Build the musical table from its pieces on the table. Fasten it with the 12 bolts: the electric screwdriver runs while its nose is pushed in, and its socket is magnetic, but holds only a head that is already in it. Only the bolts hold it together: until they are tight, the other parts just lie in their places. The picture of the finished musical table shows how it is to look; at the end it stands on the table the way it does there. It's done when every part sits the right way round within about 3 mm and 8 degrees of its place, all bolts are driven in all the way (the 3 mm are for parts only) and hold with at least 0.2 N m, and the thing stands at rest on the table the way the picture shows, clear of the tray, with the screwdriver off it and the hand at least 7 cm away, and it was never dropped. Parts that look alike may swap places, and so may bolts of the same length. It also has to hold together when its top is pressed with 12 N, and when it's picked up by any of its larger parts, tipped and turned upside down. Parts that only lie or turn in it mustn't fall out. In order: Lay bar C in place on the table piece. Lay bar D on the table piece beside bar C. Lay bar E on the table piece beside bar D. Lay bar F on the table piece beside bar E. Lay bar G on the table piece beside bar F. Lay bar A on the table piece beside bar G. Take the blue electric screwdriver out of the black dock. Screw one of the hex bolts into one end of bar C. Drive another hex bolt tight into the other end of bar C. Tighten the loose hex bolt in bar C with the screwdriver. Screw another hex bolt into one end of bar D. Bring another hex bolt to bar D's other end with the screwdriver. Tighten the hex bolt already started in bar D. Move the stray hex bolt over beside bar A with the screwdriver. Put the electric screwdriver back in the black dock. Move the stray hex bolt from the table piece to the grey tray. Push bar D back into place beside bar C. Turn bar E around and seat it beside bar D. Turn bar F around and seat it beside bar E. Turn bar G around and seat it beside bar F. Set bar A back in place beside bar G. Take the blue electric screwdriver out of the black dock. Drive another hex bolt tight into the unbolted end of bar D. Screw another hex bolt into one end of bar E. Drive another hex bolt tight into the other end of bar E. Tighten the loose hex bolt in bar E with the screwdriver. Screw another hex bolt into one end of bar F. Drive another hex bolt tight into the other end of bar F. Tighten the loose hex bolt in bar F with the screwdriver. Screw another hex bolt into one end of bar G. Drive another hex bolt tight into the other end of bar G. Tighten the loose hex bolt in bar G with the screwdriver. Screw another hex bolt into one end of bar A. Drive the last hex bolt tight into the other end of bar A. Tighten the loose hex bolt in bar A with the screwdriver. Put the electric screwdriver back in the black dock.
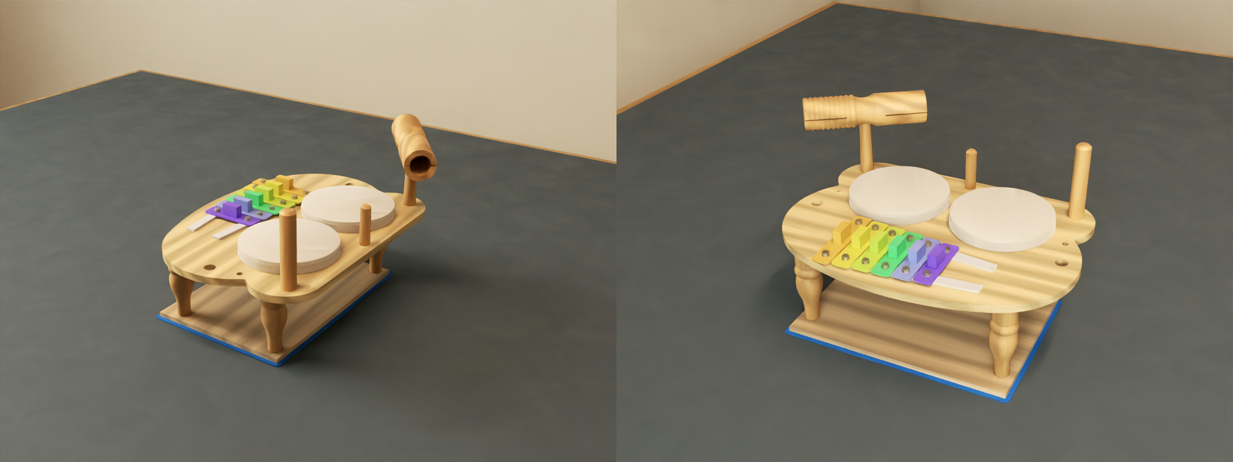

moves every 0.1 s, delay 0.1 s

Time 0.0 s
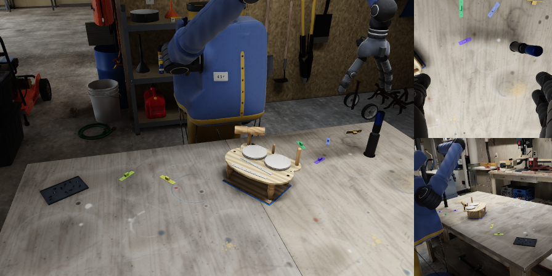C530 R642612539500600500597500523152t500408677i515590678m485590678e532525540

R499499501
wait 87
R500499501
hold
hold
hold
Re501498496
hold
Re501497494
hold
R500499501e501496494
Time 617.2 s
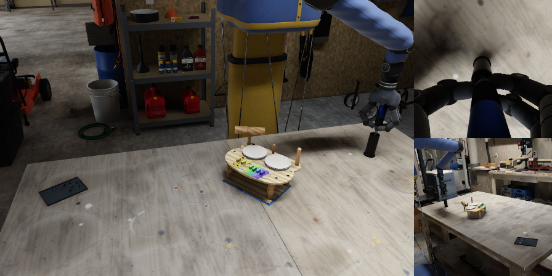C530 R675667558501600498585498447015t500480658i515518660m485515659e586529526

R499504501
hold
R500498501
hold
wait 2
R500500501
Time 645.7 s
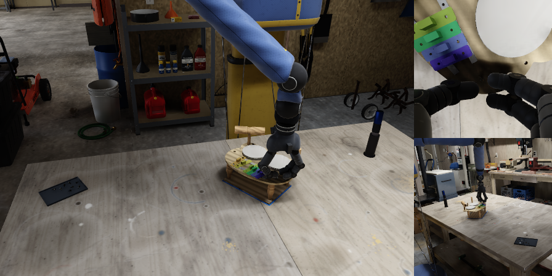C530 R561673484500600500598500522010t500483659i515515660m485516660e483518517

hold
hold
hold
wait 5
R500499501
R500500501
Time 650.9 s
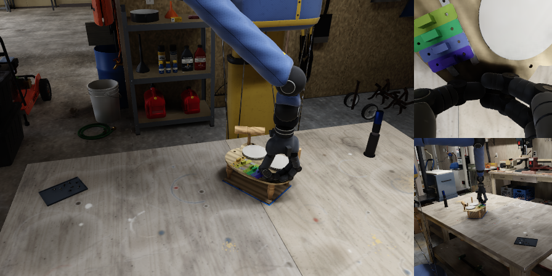C530 R560675484500600500597500523000t500491658i515507659m485507660e483519517

hold
hold
hold
hold
R501497501
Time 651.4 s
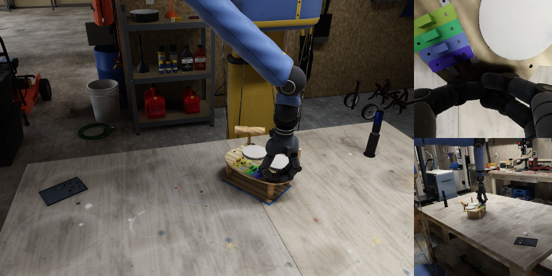C530 R560675484500600500597500523000t500491658i515507659m485507660e483519517

R501496501
R500494501
R500493501
R501491501
R503489501
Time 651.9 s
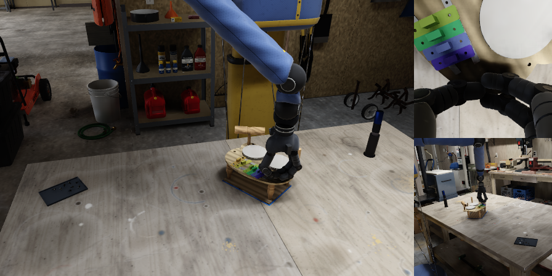C530 R560673484501600500597500523000t500491658i515507659m485507660e482518517

R505487493
R506485483e511492496
R505489484
R503494493
hold
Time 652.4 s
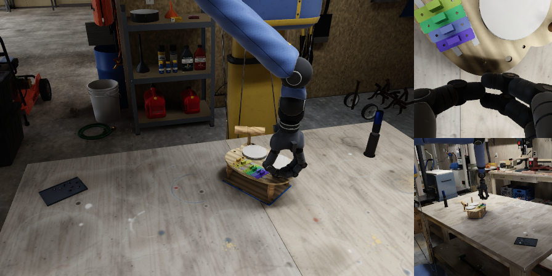C530 R562668478500600500597500523000t500491658i515507659m485507660e484514516

hold
hold
hold
hold
hold
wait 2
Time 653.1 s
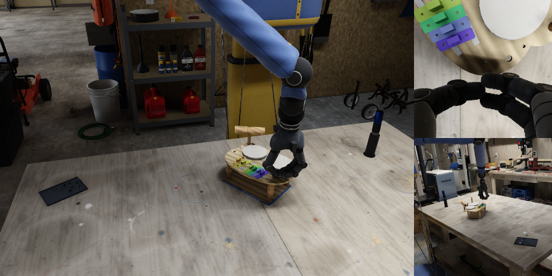C530 R562668478500600500597500523000t500491658i515507659m485507660e484514516

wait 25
R501499502
R500504507t500499500i500501500m500501500
R499510515t500496500i500505500m500505500
R498513515t500492501i500508501m500508501
R498514510t500492501i500508501m500508501
R499510505
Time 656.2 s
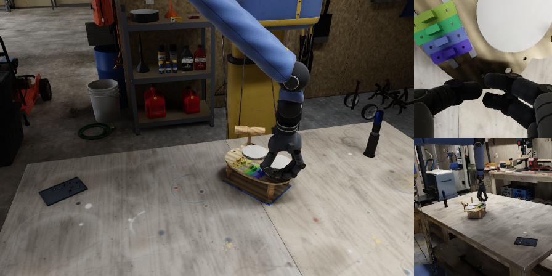C530 R561672483500600500597500523004t500486659i515512660m485512660e483517517

Rt500498500m500503500
hold
hold
hold
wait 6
R501501502
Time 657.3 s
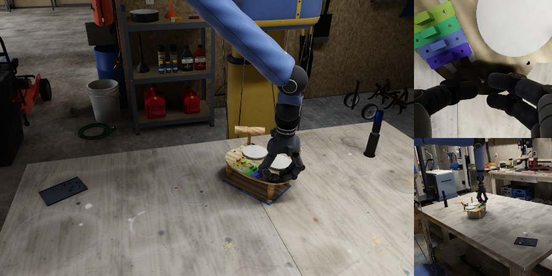C530 R561675484500600500597500523011t500483659i515516660m485516660e484519517

R501502502
hold
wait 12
R500498502
hold
hold
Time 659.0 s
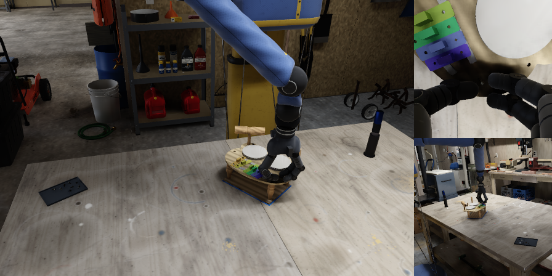C530 R561675484500600500597500523011t500483659i515516660m485516660e484519517

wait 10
Rt500506500i500495500m500495500
hold
Ri500494500m500495500
Rt500504500i500494500m500494500
Rt500504500m500495500
Rt500500499i500499499m500499499
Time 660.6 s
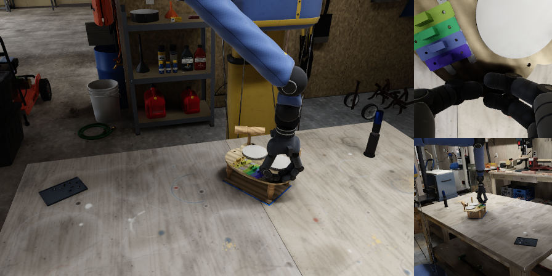C530 R561675484500600500597500523000t500489659i515510661m485511661e484519517

Rt500501499i500498499m500499499
Rt500502499m500499499
Ri500497499
hold
Rm500499500
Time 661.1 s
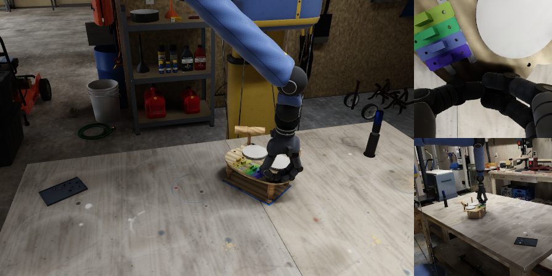C530 R561675484500600500597500523000t500491659i515508661m485507660e484519517

hold
hold
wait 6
R501497501
R501496501
R501494502
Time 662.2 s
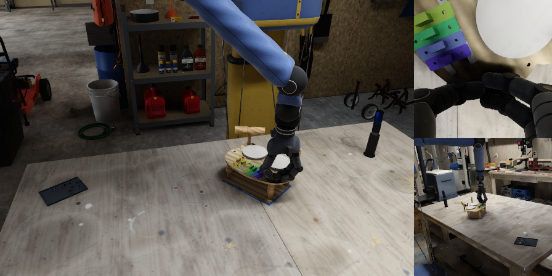C530 R561675484500600500597500523000t500491659i515508661m485507660e483519517

R500493502
R500491501
R500489500e501493499
R502487494
R504486485
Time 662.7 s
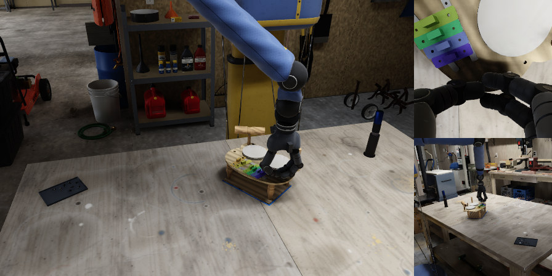C530 R561671483501600500597499523000t500491659i515508661m485507660e482517517

R504490487500500501500
R502494494
hold
hold
hold
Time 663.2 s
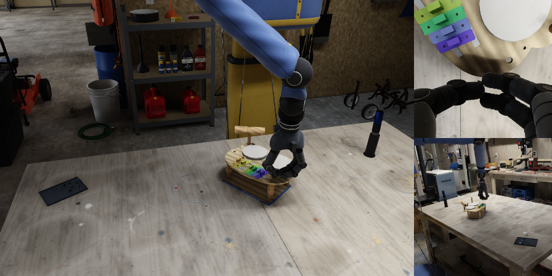C530 R562668479500600500597500523000t500491659i515508661m485507660e484514516

hold
hold
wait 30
R501494501
R500488502
R492485502
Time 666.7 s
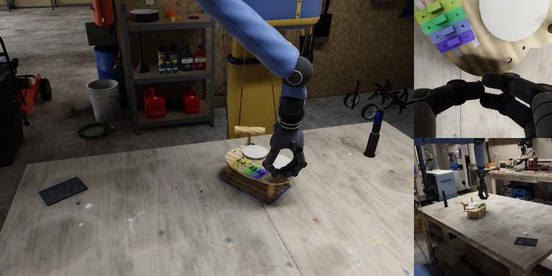C530 R562666479500600500597500523000t500491659i515508661m485507660e484514516

R481485503
R472490504e477492507
R468495503e473499510
R467499503e468512514
R465502504
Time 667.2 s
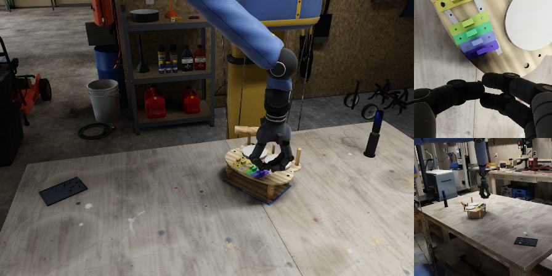C530 R549662480500600500597500523000t500491659i515508661m485507660e473510520

R465503503
R466501502
R465500502
R464499501
R464500501e478497512
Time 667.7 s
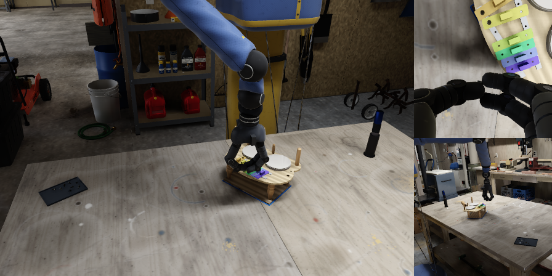C530 R529663481500600500597500523000t500491659i515508661m485507660e457512527

R464501501
R466501502
R465501502e475509518
R465502503
R465502502
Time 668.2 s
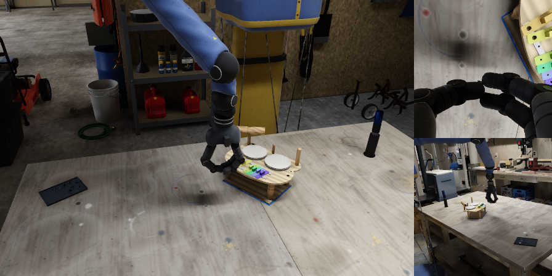C530 R509665481500600500597500523000t500491659i515508661m485507660e444512536

R466502502
R465503503
R464503503
R464503501
R465502501
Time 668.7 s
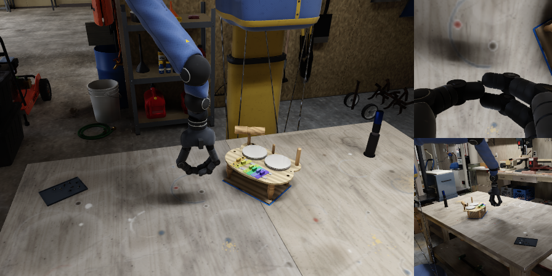C530 R489667482500600500597500523000t500491659i515508661m485507660e432513545

R466500504
R466500504e487498513
R465501502
R465502501
R466504502
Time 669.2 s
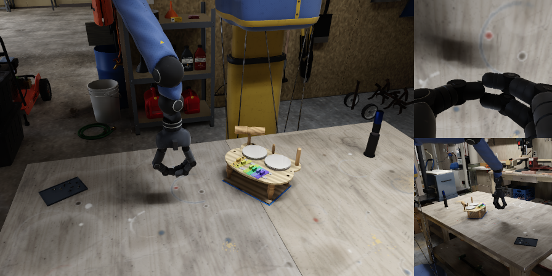C530 R470669482500600500597500523000t500491659i515508661m485507660e424512552

R467504502e489510514
R467503502
R465502503
R465499502
R464499504
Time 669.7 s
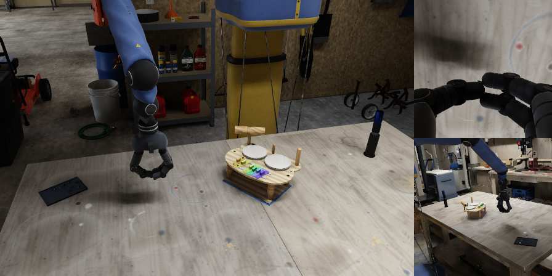C530 R451671483500600500597500523000t500491659i515508661m485507660e417514560

R466500503
R465502503
R465503503e497502504
R465503504
R467502505
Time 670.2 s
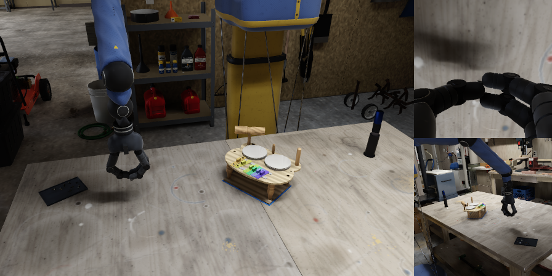C530 R431673484500600500597500523000t500491659i515508661m485507660e413514566

R465502505
R465501504
R465500503e501503500
R465500502
R464501501
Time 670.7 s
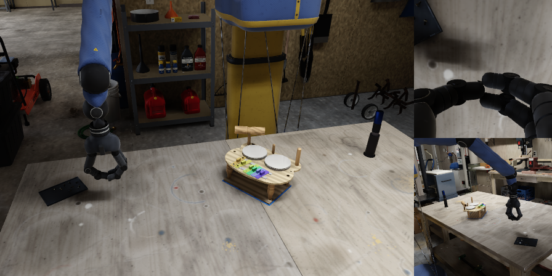C530 R409675486500600500597500523000t500491659i515508661m485507660e410515570

R465501503
R465500503
R466499502
R466500502
R466502503
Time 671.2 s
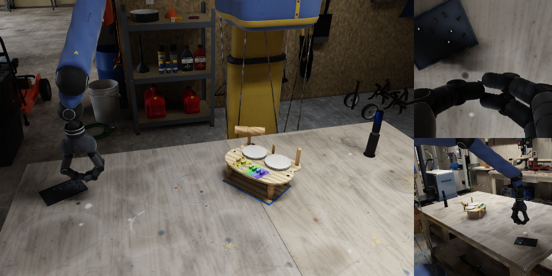C530 R391676486500600500597500523000t500491659i515508661m485507660e410517570

R466503503499500501500
R466502502
R470504502
R476507503
R485509503
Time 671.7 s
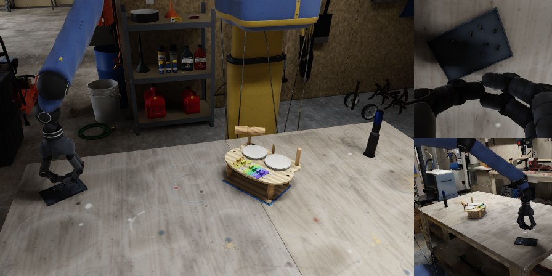C530 R373680487500600500597500523000t500491659i515508661m485507660e412522569

R494509503
R499506502
hold
hold
hold
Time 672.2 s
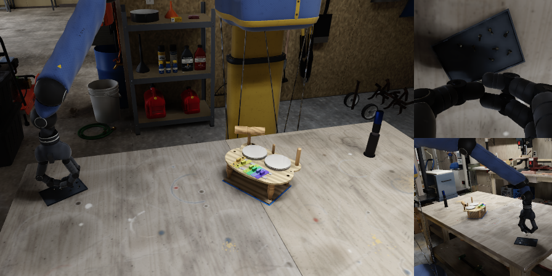C530 R370684487500600499597500523000t500491659i515508661m485507660e414527567

hold
hold
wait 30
R499499502
R495503503
R490507503
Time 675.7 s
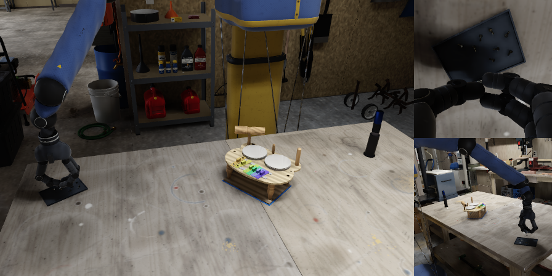C530 R369684487500600499597500523000t500491659i515508661m485507660e414527567

R487511502
R486513501500500500500
R488514502
R493513503500500500500
R497509503
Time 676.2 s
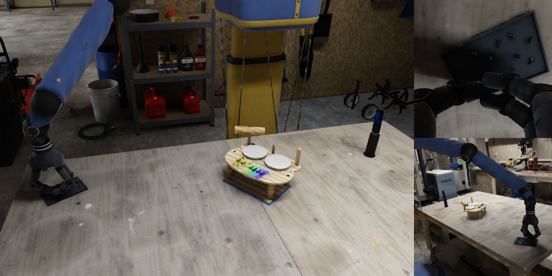C530 R362693487501600500597499523000t500491659i515508661m485507660e422541562

R499504503
R501500503
hold
hold
hold
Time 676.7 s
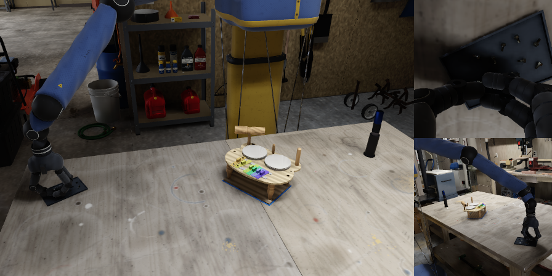C530 R361695488501600500597500523000t500491659i515508661m485507660e423543562

hold
R502498502
R502499502
R502500502
R501500503
R501499503
R501499502
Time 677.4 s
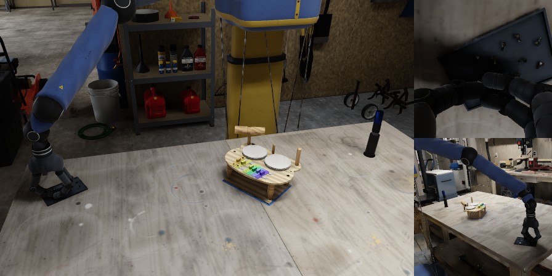C530 R361696488500600500597500523000t500491659i515508661m485507660e424545562

hold
R502498503
R502499503
hold
R502497502
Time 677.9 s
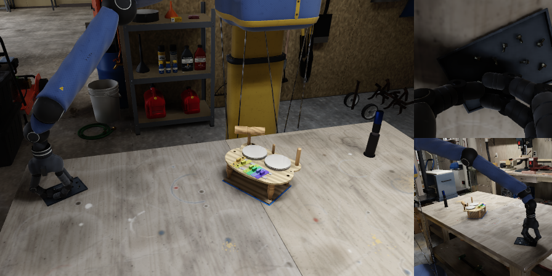C530 R361697488500600500597500523000t500491659i515508661m485507660e425546561

R502495503
hold
hold
hold
hold
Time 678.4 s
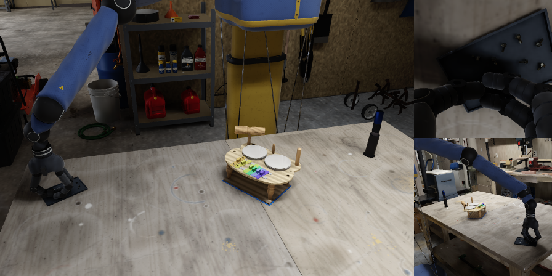C530 R362696488500600500597500523000t500491659i515508661m485507660e424545562

hold
Rt500501499i500498499
Ri500499500
Rt500499500i500501500
R501496503t500498500i500502500m500502500
Rt500497500i500503500m500504500
Rt500493500i500508500m500508500
